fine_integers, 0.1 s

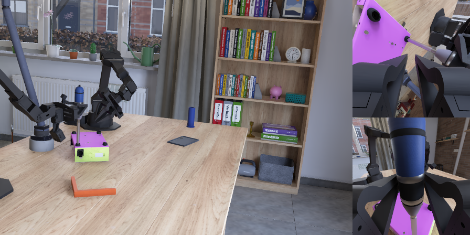R 221 -78 984, 39 92 6, 92 -39 0, 34. L 257 -21 924, -47 -61 -64, -22 -62 75, 13. Camera 897 -1465 1298, -21 95 -22, 97 23 7
22082,-7833,98406,-14385,-9567,-15360,3376,25657,-2072,92401,22519,-5194,-4499,1312

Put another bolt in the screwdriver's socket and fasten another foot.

22042,-7931,98430,-14379,-9571,-15366,2946,25659,-2070,92422,22505,-5191,-4488,1327
